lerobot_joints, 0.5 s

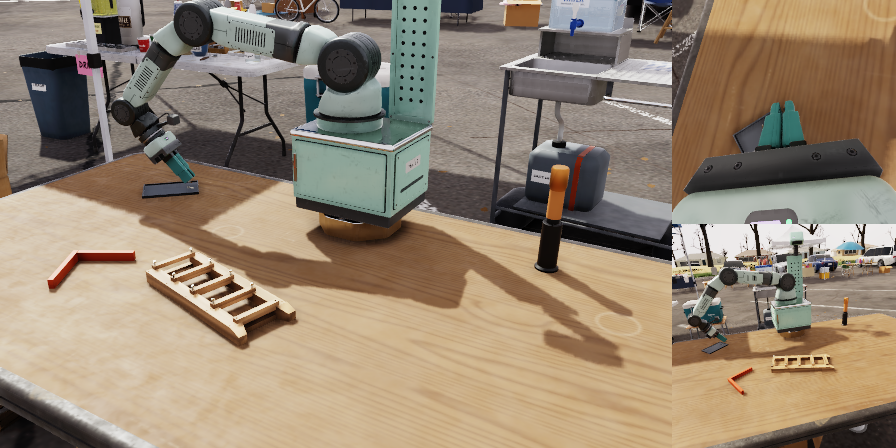R joints 78 73 -2 67 -4 78 -8, 65 -487 55, -22 59 -78, 94 35 0, 6. Camera 1232 675 616, -78 -47 -40, -52 86 0
{"j1.pos": 77.9, "j2.pos": 72.8, "j3.pos": -2.2, "j4.pos": 66.8, "j5.pos": -4.0, "j6.pos": 78.4, "j7.pos": -7.8, "grip.pos": 6}

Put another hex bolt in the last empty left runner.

{"j1.pos": 64.9, "j2.pos": 55.9, "j3.pos": 0.7, "j4.pos": 95.8, "j5.pos": -10.6, "j6.pos": 54.9, "j7.pos": -9.4, "grip.pos": 0}
